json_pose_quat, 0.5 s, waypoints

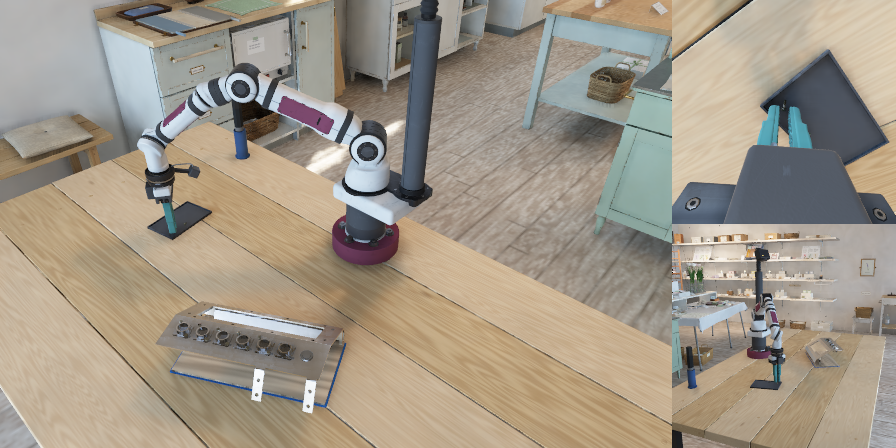R 309 -402 25, 0 0 -100, -58 -82 0, 10. Camera 838 678 850, -59 -55 -59, -68 73 0
{"arm": {"position": [0.309, -0.402, 0.025], "rotation": [0.002, -0.953, 0.302, 0.001], "gripper": 0.010}}

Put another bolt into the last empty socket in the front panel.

{"arm": {"position": [0.309, -0.403, 0.019]}}
